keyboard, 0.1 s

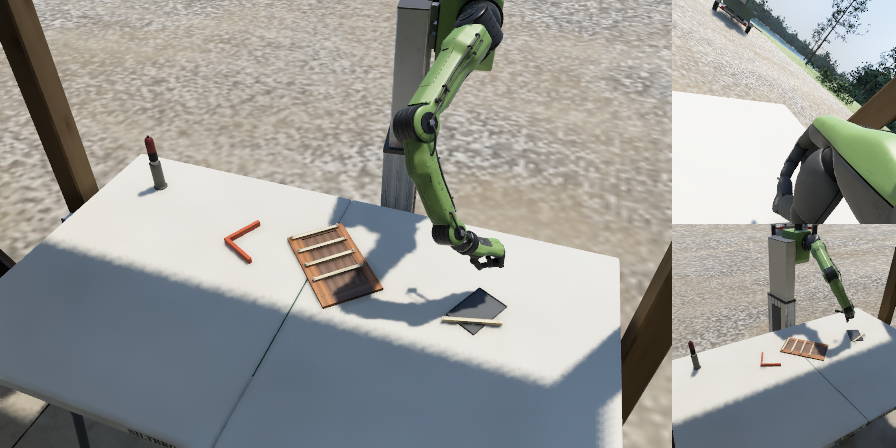R 418 1117 1117, 22 98 2, 95 -22 22, 0, tips 18 39 106, 19 52 108, 7 44 68, -10 41 61. Base. Camera 1197, -1 65 76, 100 1 0

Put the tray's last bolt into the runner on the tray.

B 2 0 0.2
